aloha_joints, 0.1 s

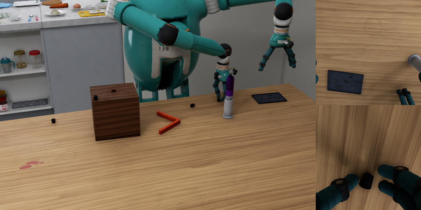R joints 95 -10 -95 72 -94 68 -94, 271 211 787, 0 0 -100, 97 26 0, 24, tips 0 -21 145, 12 20 146, -12 20 147. L joints 96 78 -86 90 -76 84 -60, 490 361 1012, 0 1 -100, 0 -100 -1, 126, tips 0 75 145, 12 -74 147, -12 -74 147. Torso joints 484. Base. Camera 1937 -558 1650, -86 23 -45, 26 96 -1
[1.676, 1.364, -1.507, 1.565, -1.326, 1.462, -1.039, 1.00, 0.000, 0.075, 0.145, 0.012, -0.074, 0.147, -0.012, -0.074, 0.147, 1.662, -0.167, -1.661, 1.250, -1.643, 1.194, -1.634, 0.19, 0.000, -0.021, 0.145, 0.012, 0.020, 0.146, -0.012, 0.020, 0.147, 0.484, 0.000, 0.000, 0.000]

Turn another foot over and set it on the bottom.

[1.675, 1.366, -1.506, 1.567, -1.326, 1.459, -1.034, 1.00, 0.000, 0.075, 0.145, 0.012, -0.074, 0.147, -0.012, -0.074, 0.147, 1.649, -0.174, -1.673, 1.240, -1.652, 1.182, -1.641, 0.19, 0.000, -0.021, 0.145, 0.012, 0.020, 0.146, -0.012, 0.020, 0.147, 0.484, 0.000, 0.000, 0.000]
